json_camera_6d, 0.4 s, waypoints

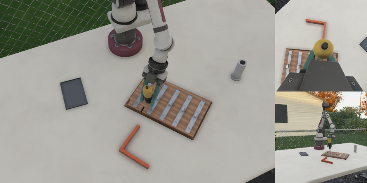R 37 35 1099, -21 82 53, -87 -40 28, 33. Camera 1071, 0 -56 -83
{"arm": {"position": [0.037, 0.035, 1.099], "rotation": [-0.443, 0.399, -0.803, -0.871, -0.404, 0.279], "gripper": 0.033}}

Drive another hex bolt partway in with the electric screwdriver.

{"arm": {"position": [0.046, 0.019, 1.106], "rotation": [-0.410, 0.289, -0.865, -0.872, -0.400, 0.280], "gripper": 0.000}}
